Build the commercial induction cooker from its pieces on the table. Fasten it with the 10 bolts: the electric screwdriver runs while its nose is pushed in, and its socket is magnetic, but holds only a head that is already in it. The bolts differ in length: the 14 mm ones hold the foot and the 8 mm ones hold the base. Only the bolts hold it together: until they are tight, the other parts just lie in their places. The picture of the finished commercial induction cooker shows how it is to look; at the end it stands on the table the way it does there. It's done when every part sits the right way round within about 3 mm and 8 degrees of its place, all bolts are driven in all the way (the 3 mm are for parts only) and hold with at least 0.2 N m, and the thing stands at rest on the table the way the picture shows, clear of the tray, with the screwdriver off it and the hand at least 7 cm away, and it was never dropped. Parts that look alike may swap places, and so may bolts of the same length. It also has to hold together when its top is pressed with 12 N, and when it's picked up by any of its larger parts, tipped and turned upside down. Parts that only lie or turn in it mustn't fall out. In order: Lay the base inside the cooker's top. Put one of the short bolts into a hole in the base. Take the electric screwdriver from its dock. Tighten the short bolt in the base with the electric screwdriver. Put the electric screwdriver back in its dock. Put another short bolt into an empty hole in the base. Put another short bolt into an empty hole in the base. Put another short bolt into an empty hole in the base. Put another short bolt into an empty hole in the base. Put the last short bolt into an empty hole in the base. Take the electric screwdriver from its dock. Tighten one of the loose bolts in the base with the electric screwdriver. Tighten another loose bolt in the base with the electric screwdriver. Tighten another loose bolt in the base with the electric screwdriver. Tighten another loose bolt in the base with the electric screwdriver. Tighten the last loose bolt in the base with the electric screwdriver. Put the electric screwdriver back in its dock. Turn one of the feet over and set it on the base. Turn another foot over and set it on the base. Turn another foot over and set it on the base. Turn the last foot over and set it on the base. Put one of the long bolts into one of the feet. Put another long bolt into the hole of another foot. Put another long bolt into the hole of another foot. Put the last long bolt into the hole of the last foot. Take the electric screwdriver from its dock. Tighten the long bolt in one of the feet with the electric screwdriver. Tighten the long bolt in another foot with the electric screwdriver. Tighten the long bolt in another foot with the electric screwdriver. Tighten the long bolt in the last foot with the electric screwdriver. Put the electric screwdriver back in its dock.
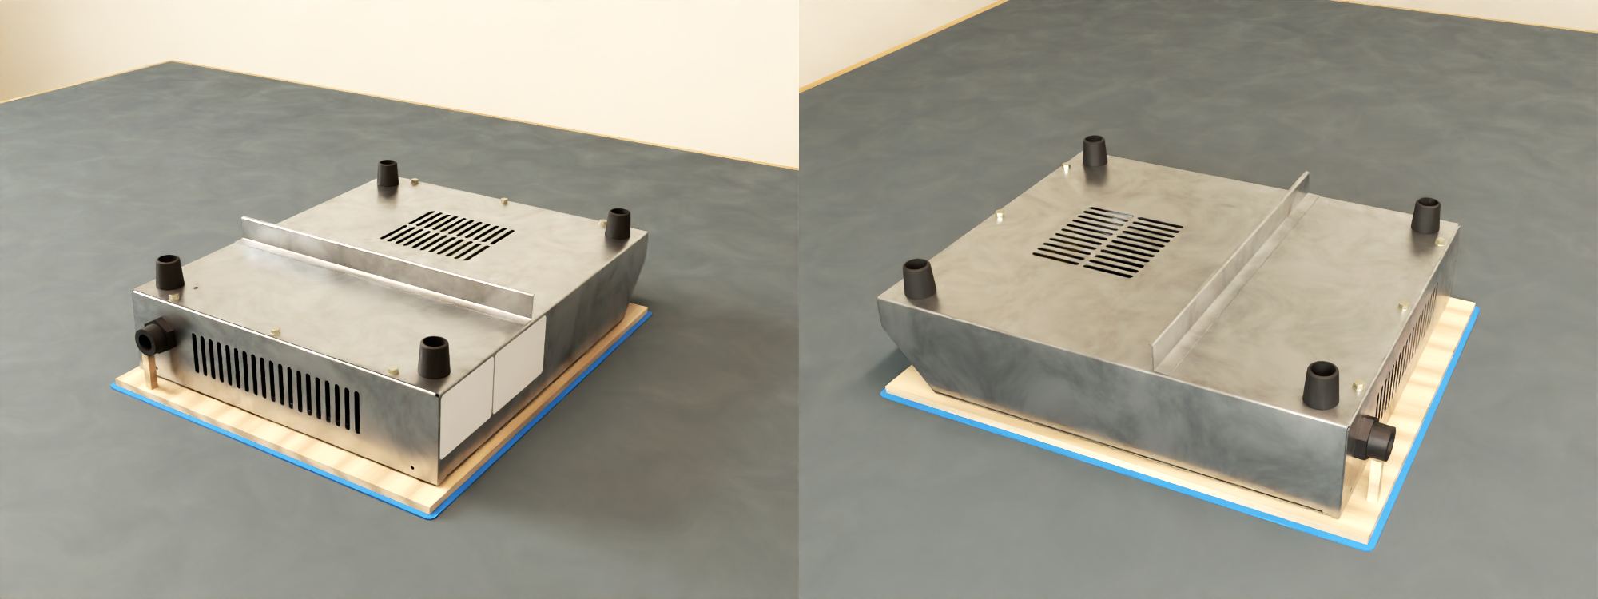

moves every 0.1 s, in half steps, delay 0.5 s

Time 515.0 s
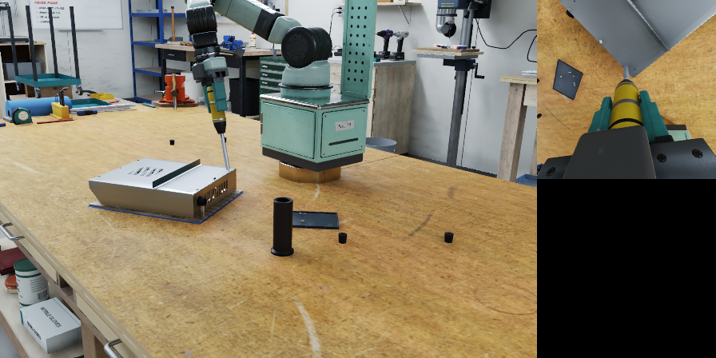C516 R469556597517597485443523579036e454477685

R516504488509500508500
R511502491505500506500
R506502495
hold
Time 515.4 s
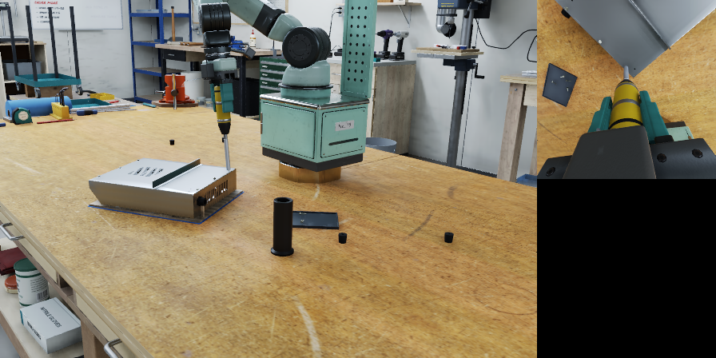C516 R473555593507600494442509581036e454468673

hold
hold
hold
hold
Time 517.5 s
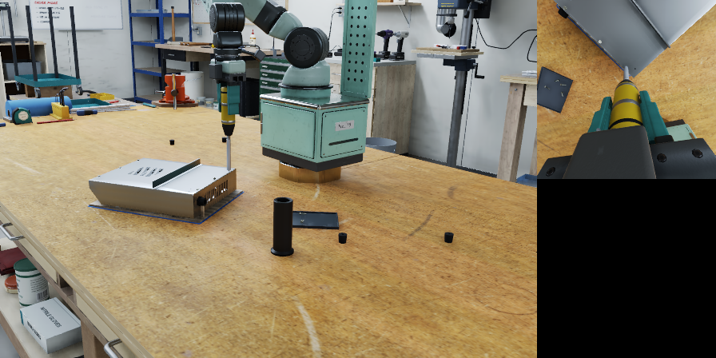C516 R476555590501600501442500581036e455462661

hold
R498506501
hold
hold
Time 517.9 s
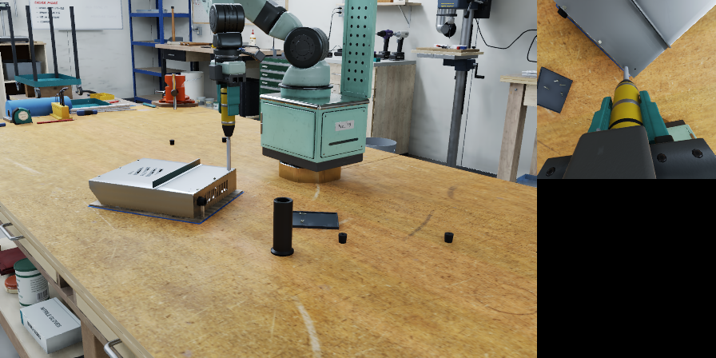C516 R476556590501600501442500581036e455463661

R500506500500500500500
hold
R500506500
hold
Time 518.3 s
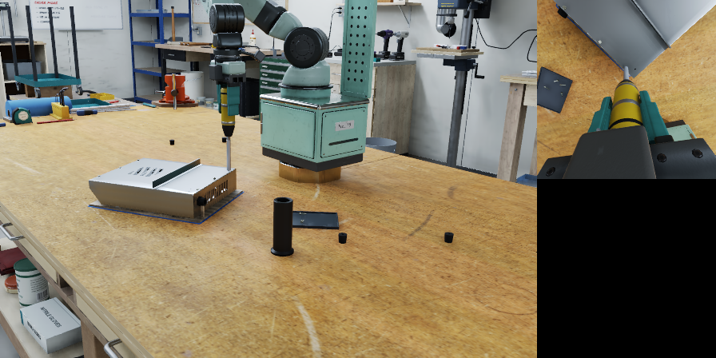C516 R476556590501600501442500581036e455463661

R500508500
hold
hold
hold
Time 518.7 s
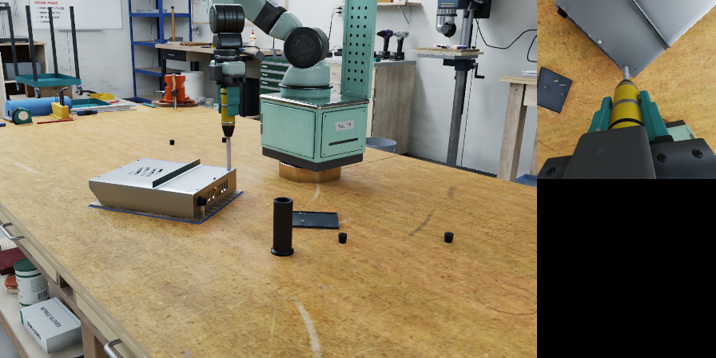C516 R476556590501600501442500581036e455463661

hold
hold
hold
hold
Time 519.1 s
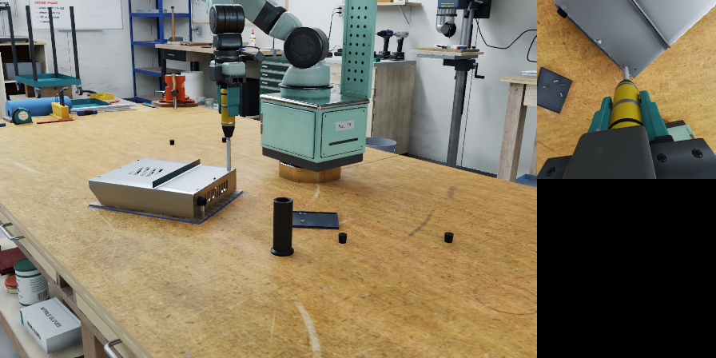C516 R476556590501600501442500581036e455463660

R501508502
hold
R498506501
hold
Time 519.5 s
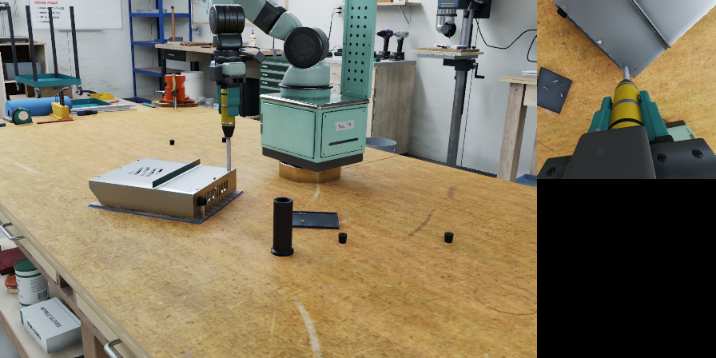C516 R476557590501600501442500581036e455463660

hold
R500510500
R500508500
R500498500500500500500
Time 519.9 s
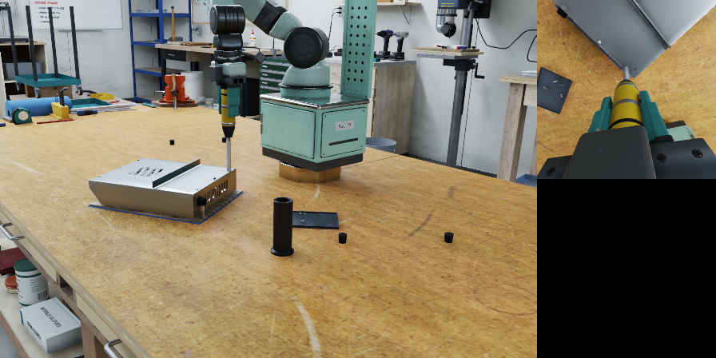C516 R476557590500600501442500581036e455463660

hold
hold
hold
hold
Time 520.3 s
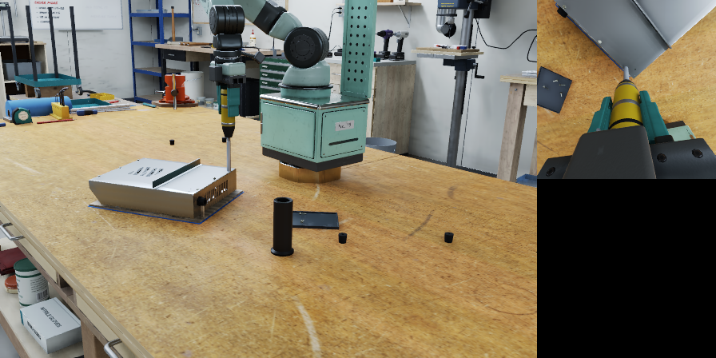C516 R476557590501600501441500581036e455463661

hold
hold
hold
hold
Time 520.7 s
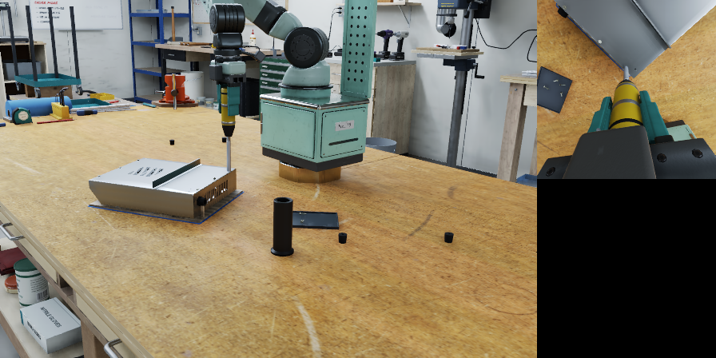C516 R476556590500600501441499581036e455463660

hold
hold
hold
hold
hold
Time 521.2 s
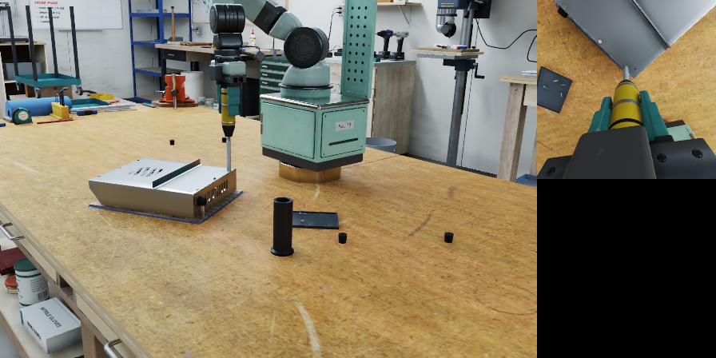C516 R476556590500600501441499581036e455463660

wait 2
R498500501
R498494501
R497484500499500498500
R493464498499500498500
R478452494493500491500
R453456486484500480500
R432472482475500468500
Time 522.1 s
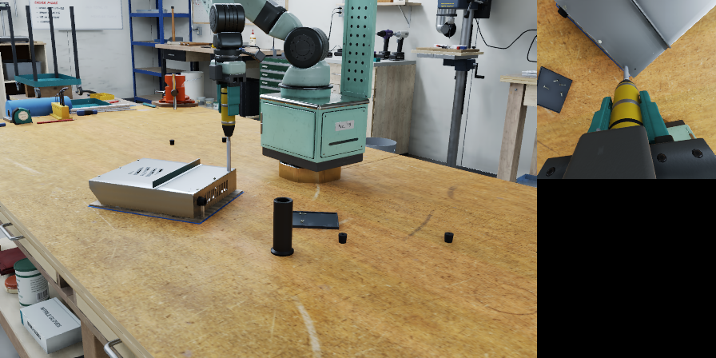C516 R476556590501600501441500581036e455462661

R426488479471500467500
R426506479471500467500
R427522478474500467500
R438536482478500472500
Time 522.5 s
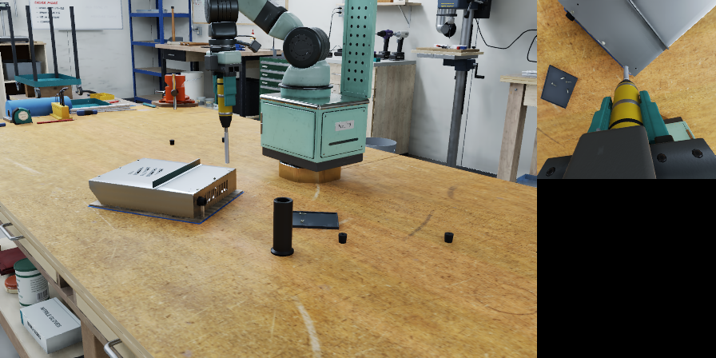C516 R472549589505600497441505581036e456462665

R456544486484500482500
R474544493490500490500
R488532494
R495520497
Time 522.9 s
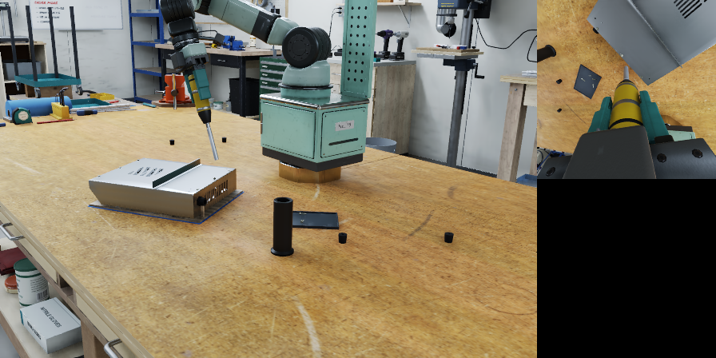C516 R455549584532592476447538576036e447486679

R499508498
hold
hold
hold
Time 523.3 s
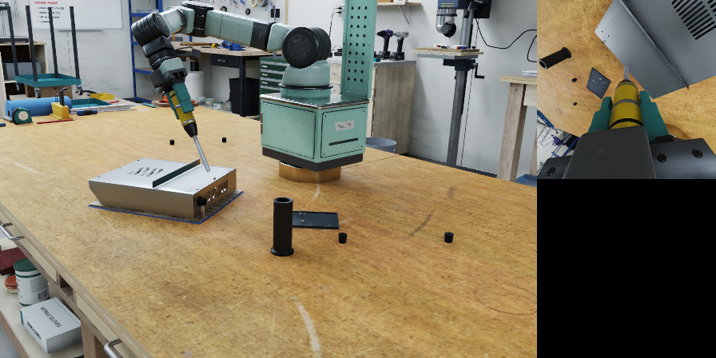C516 R449557583540586469451549572036e444498680

hold
hold
hold
hold
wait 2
